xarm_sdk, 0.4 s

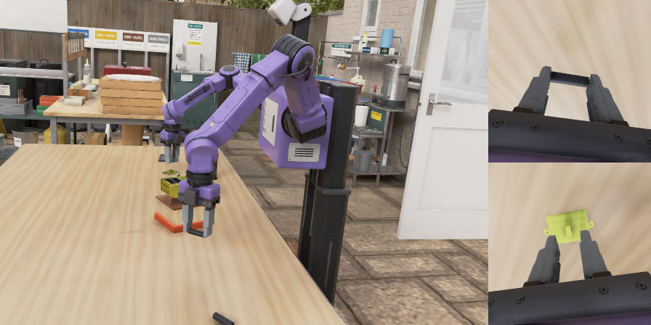R 462 -316 818, 0 1 -100, -78 -63 0, 30. L 414 499 854, -1 0 -100, -81 59 1, 49. Base. Camera 514 1579 1320, -18 -95 -25, -98 17 7
right.set_servo_cartesian([462.5, -315.8, 818.2, -180.0, 0.4, -50.8])
right.set_gripper_position(268)
left.set_servo_cartesian([413.9, 499.2, 853.9, 179.7, -0.1, -125.8])
left.set_gripper_position(439)
base.move(0.0, 0.0, 0.0)

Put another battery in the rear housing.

right.set_servo_cartesian([462.6, -315.9, 818.1, -180.0, 0.4, -50.8])
left.set_servo_cartesian([459.1, 443.7, 860.5, 179.9, -0.3, -159.6])
left.set_gripper_position(396)
base.move(-0.1, 0.0, 0.0)
